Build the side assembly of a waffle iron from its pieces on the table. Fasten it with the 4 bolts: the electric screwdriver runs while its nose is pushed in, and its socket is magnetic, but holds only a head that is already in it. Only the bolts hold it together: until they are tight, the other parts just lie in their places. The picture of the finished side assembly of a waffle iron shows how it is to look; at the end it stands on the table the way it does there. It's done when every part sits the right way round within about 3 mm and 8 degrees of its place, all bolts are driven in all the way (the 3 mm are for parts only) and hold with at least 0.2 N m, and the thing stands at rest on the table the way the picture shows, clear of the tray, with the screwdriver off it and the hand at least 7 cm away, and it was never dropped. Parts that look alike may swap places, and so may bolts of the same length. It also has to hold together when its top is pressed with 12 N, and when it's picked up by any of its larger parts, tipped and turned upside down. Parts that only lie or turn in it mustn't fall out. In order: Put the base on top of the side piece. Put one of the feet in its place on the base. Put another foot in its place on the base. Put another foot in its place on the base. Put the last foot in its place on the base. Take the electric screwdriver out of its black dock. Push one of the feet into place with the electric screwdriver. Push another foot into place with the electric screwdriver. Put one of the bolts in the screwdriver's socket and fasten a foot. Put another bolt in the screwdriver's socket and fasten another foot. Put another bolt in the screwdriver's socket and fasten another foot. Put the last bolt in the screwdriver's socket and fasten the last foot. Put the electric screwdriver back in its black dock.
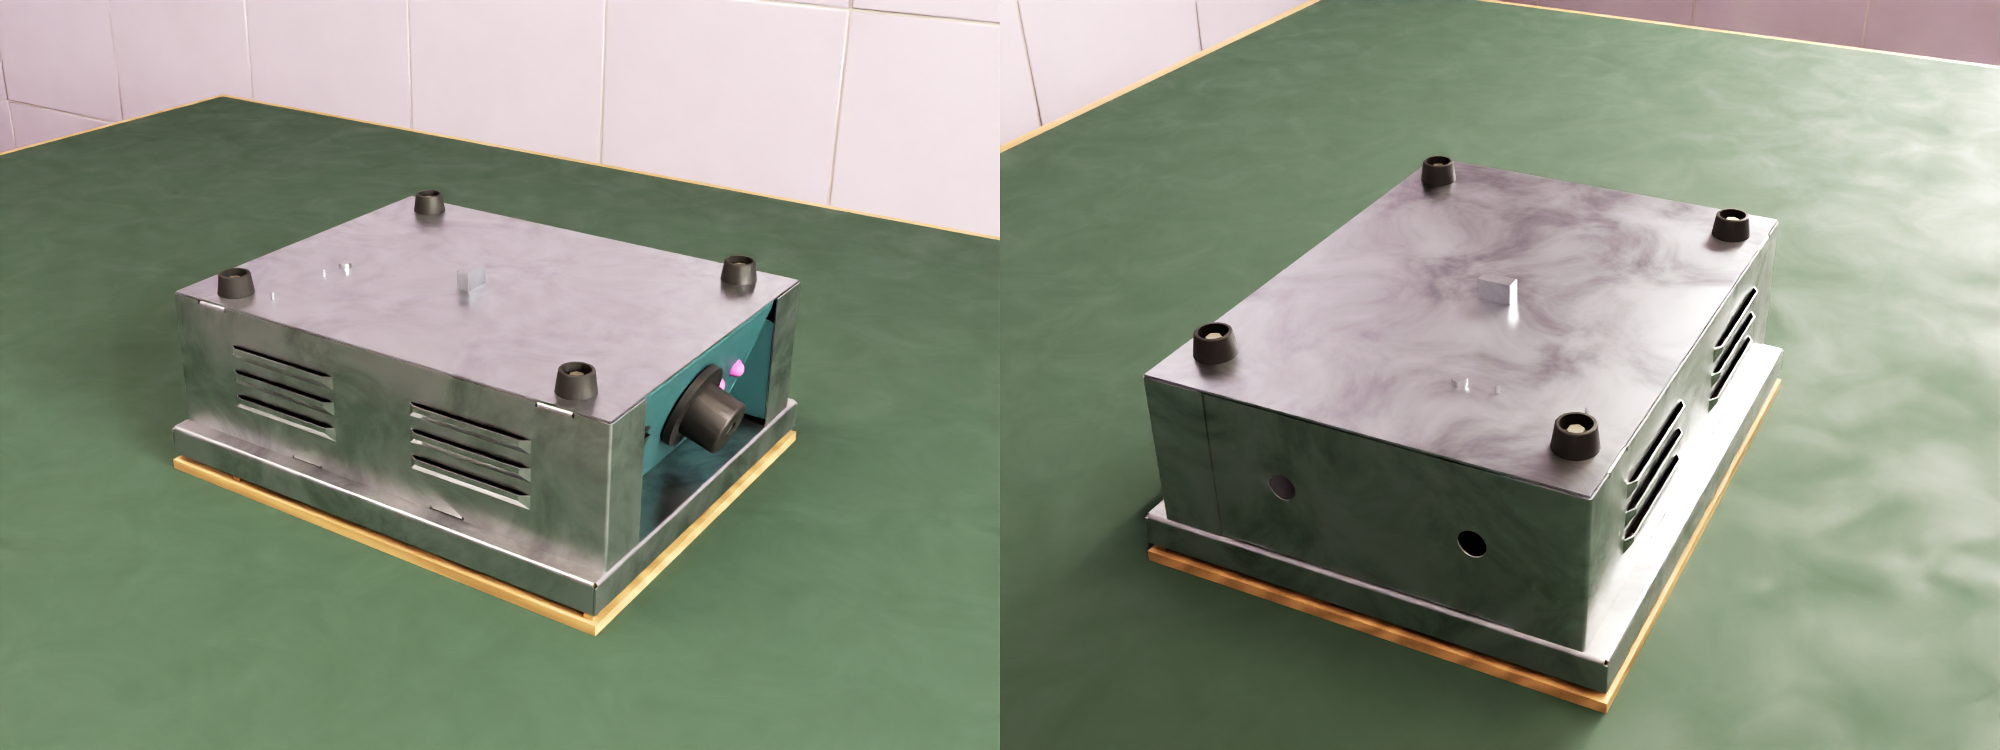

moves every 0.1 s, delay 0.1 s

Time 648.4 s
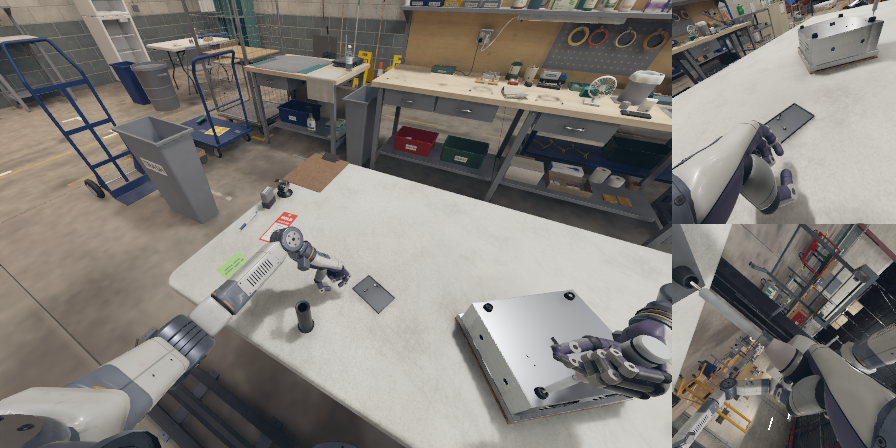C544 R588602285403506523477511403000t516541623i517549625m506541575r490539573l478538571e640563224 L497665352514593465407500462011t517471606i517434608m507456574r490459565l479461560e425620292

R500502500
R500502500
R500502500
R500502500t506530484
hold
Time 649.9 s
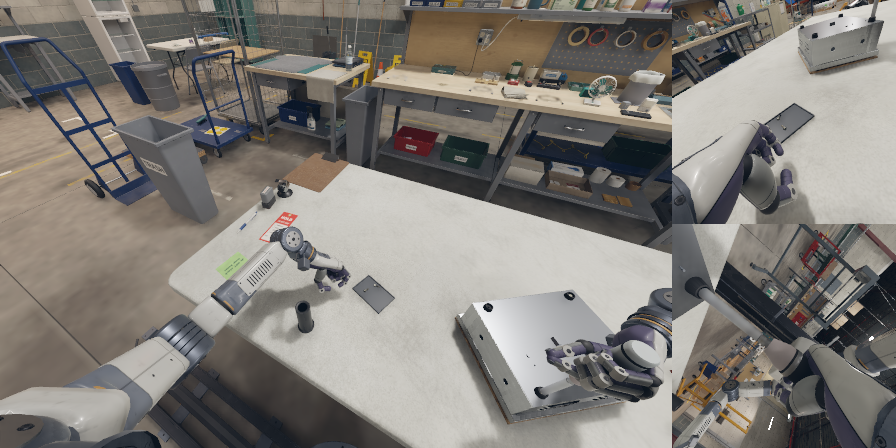C544 R588606285403506523477511403000t516541623i517549625m506541575r490539573l478538570e640564225 L497665352514593465407500462011t517471606i517434608m507456574r490459565l479461560e425620292

Rt507530484
hold
hold
hold
hold
hold
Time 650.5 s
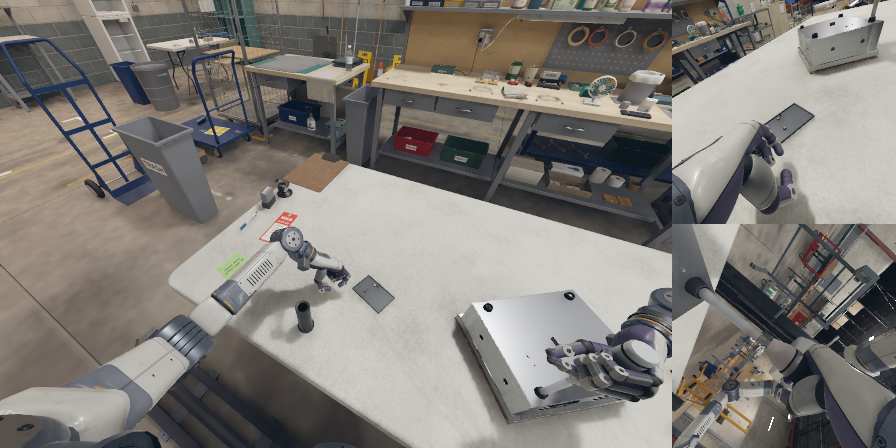C544 R588606285403506523477511403000t516541623i517549625m506541575r490539573l478538571e640564225 L497665352514593465407500462011t517471606i517434608m507456574r490459565l479461560e425620292

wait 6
R500502500
R499504500
R499507500
R499506501
R499504501
R499502500
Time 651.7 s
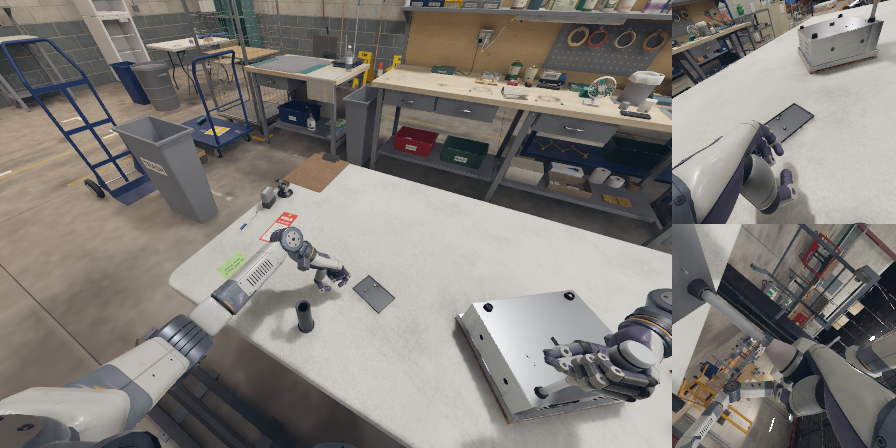C544 R588607286403507523477512403000t516541623i517549625m506541575r490539573l478538570e640565226 L497665352514593465407500462011t517471606i517434608m507456574r490459565l479461560e426620292

R500502499
R501503499
hold
R501503500
R501502501
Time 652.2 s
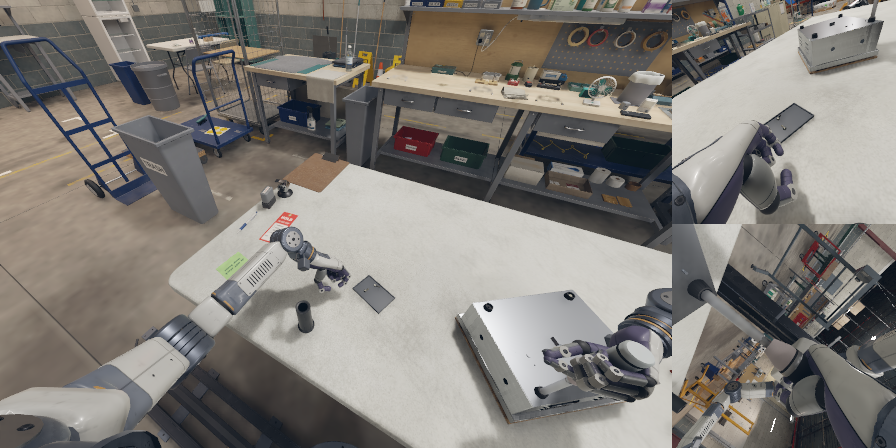C544 R587607286403507523477512403000t516541623i517549625m506541575r490539573l478538570e640565225 L497665352514593465407500462011t517471606i517434608m507456574r490459565l479461560e426620292

hold
R500503501
Rt508530484
R499503500
hold
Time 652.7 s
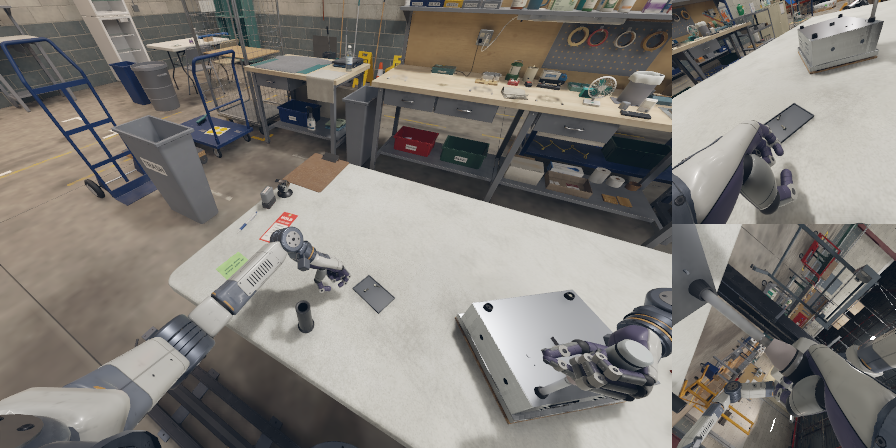C544 R587607286403507523477511403000t516541623i517549625m506541575r490539573l478538570e640565226 L497665352514593465407500462011t517471606i517434608m507456574r490459565l479461560e425620292

R500502499
hold
R501503499
R501503499
hold
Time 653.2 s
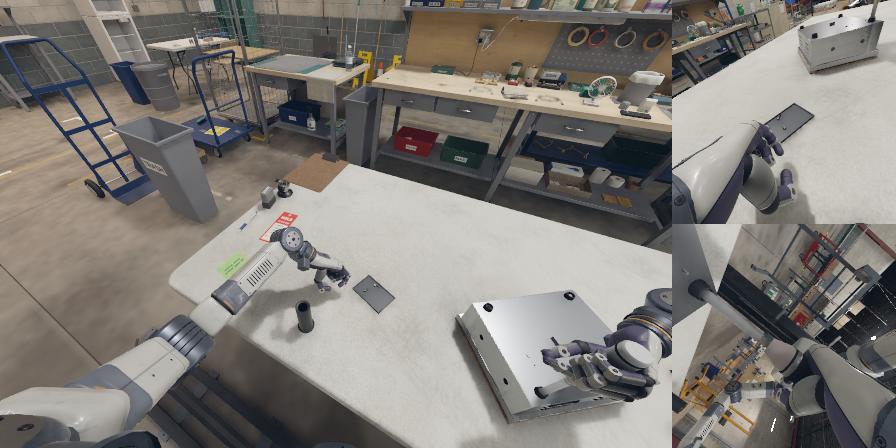C544 R587607286403507523477512403000t516541623i517549625m506541575r490539573l478538570e640565225 L497665352514593465407500462011t517471606i517434608m507456574r490459565l479461560e425620292

R501502500
R501503501
Rt507531484
R500503501
hold
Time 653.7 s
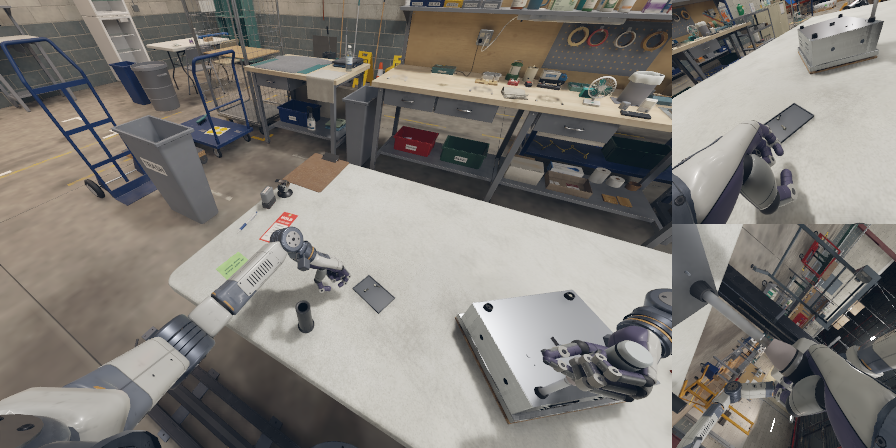C544 R587608286403507523478511403000t516541623i517549625m506541575r490539573l478538570e640565226 L497665352514593465407500462011t517471606i517434608m507456574r490459565l479461560e425620292

R499502500
hold
R500503499
hold
hold
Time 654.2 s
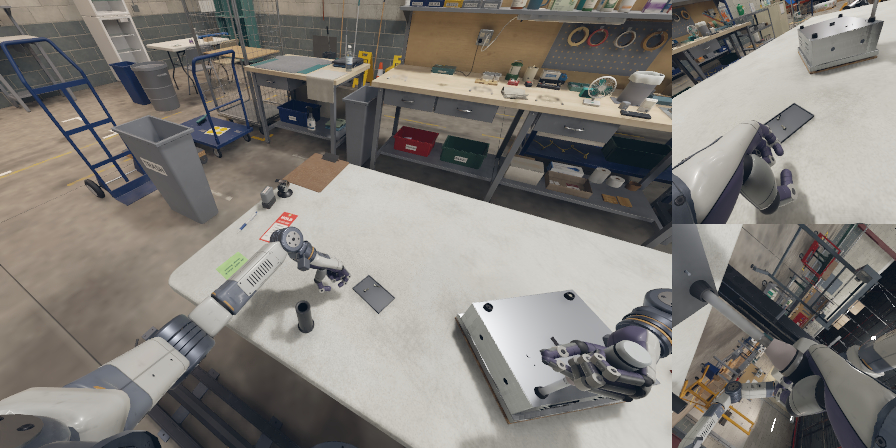C544 R587608286403508523478512403000t516541623i517549625m506541575r490539573l478538571e640565226 L497665352514593465407500462011t517471606i517434608m507456574r490459565l479461560e425620292

R501502500
hold
hold
R500503500
hold
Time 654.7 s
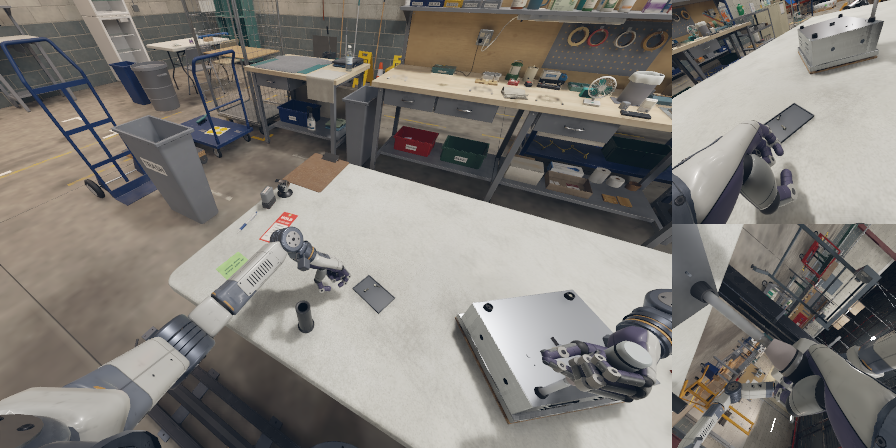C544 R587608286403507523478512403000t516541623i517549625m506541575r490539573l478538570e640565226 L497665352514593465407500462011t517471606i517434608m507456574r490459565l479461560e425620292

hold
hold
Rt506531484
hold
R500503500
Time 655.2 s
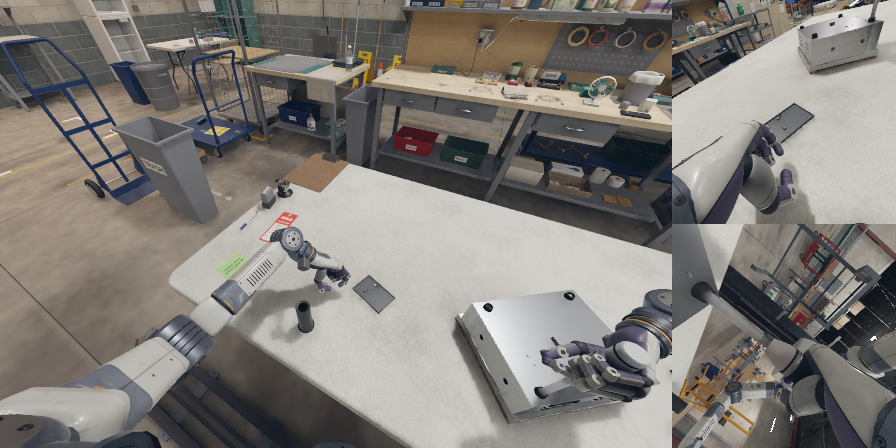C544 R587608286403507523478511403000t516541623i517549625m506541575r490539573l478538571e640566226 L497665352514593465407500462011t517471606i517434608m507456574r490459565l479461560e425620292

hold
hold
hold
hold
R501503500t508530484
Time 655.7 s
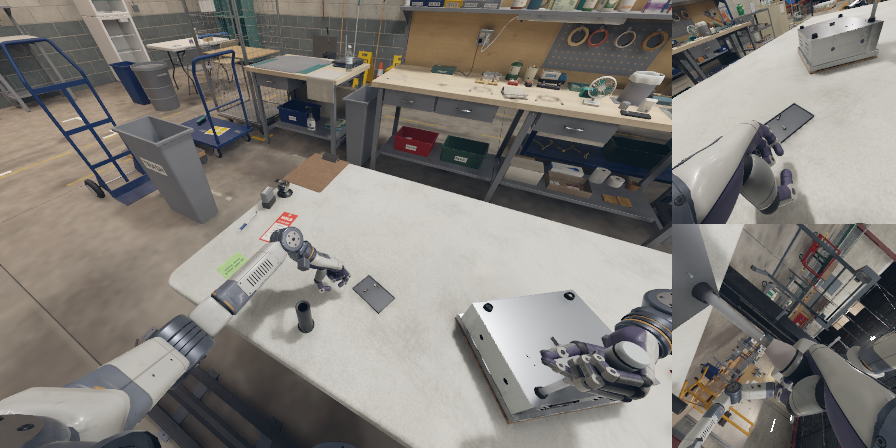C544 R587608286403508523478512403000t515541623i517549625m506541575r490539573l478538570e640566226 L497665352514593465407500462011t517471606i517434608m507456574r490459565l479461560e425620292

hold
hold
hold
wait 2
Re496518494
hold
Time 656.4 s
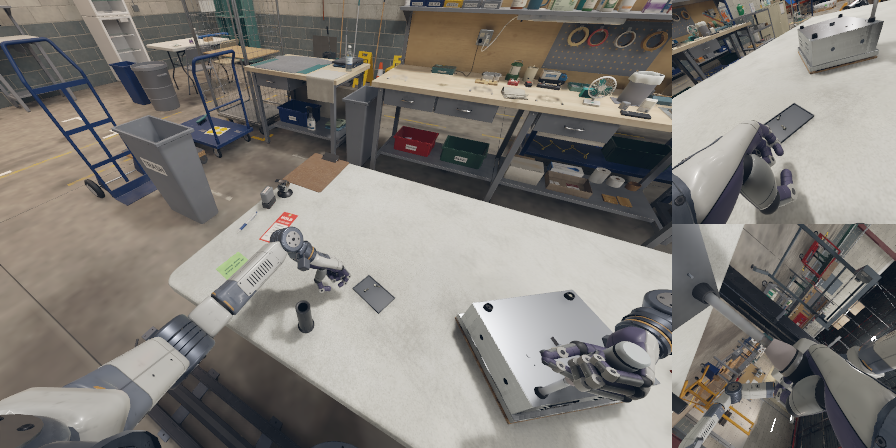C544 R587608286403508523478512403000t516541623i517549625m506541575r490539573l478538570e640567225 L497665352514593465407500462011t517471606i517434608m507456574r490459565l479461560e426620292

hold
hold
Rt507531484
hold
hold
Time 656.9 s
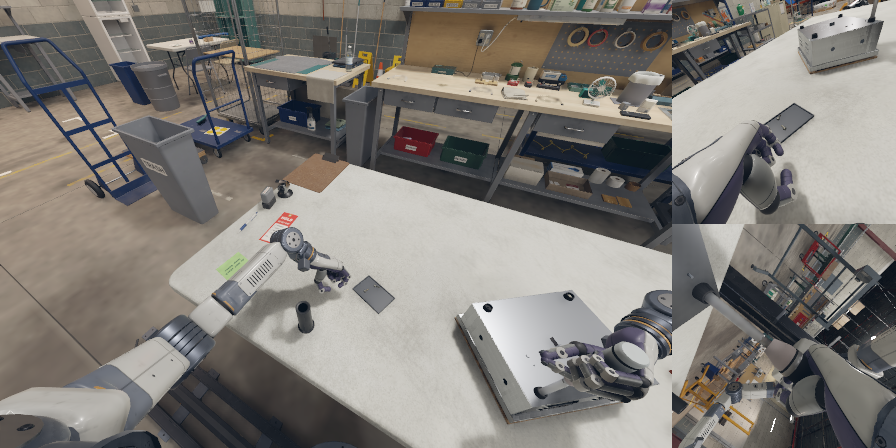C544 R587609286403507523477511403000t516541623i517549625m506541575r490539573l478538570e639570224 L497665352514593465407500462011t517471606i517434608m507456574r490459565l479461560e426620292

R500500500
R500495500
R500488500
R500481500
R500477500
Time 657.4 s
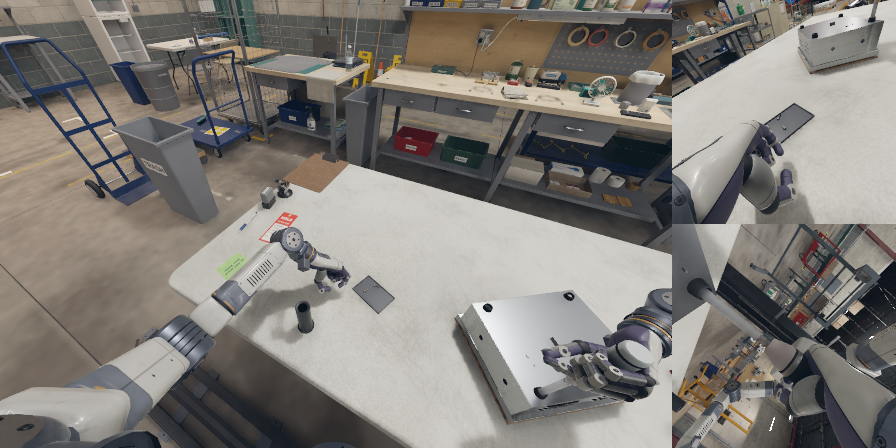C544 R587605286403506524477511403000t516541623i517549625m506541575r490539573l478538570e639568223 L497665352514593465407500462011t517471606i517434608m507456574r490459565l479461560e425620292

R499478499
R500483499
R500487500
R500492500
hold
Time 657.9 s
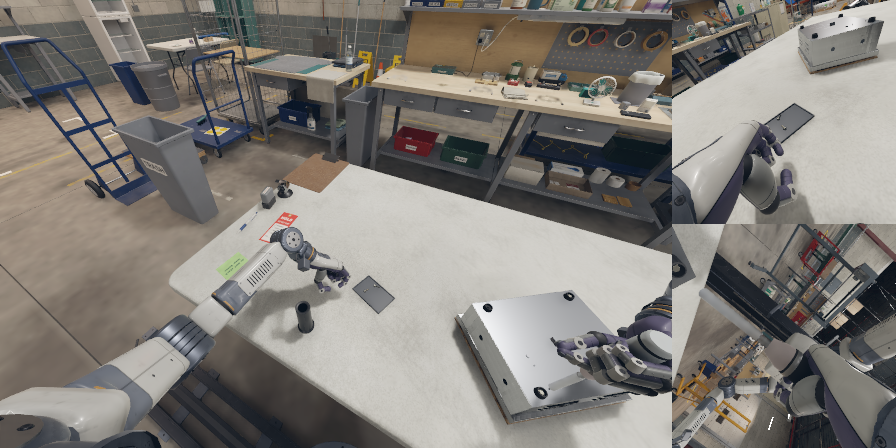C544 R587597286403506523477511403000t516541623i517549625m506541575r490539573l478538570e640563222 L497665352514593465407500462011t517471606i517434608m507456574r490459565l479461560e425620292

R500498500
hold
hold
hold
hold
hold
hold
hold
hold
hold
hold
hold
Rt506531484
hold
hold
hold
hold
hold
hold
Rt507531484
hold
hold
hold
Ri507468481
hold
hold
hold
hold
hold
hold
hold
hold
hold
hold
hold
hold
hold
hold
hold
hold
Rt508530484
hold
hold
hold
hold
hold
hold
Rt506530485
hold
hold
hold
hold
hold
hold
hold
hold
hold
hold
hold
Ri507467480
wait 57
Rt507531484
hold
hold
hold
hold
hold
hold
hold
hold
hold
hold
hold
hold
hold
hold
hold
hold
hold
hold
hold
hold
hold
hold
hold
hold
hold
hold
hold
hold
hold
hold
hold
hold
hold
hold
hold
hold
hold
hold
Ri507468481
hold
hold
hold
hold
hold
hold
hold
hold
hold
hold
hold
hold
hold
hold
hold
hold
hold
hold
hold
hold
hold
hold
hold
hold
hold
R499499500 Lt500496500i500505500
R490498500504499500500 L505497501502505500500t500499500i500502500
R478497500509498501500 L511494502504510499500t501496499i501503499m500500497r500500498l500500498
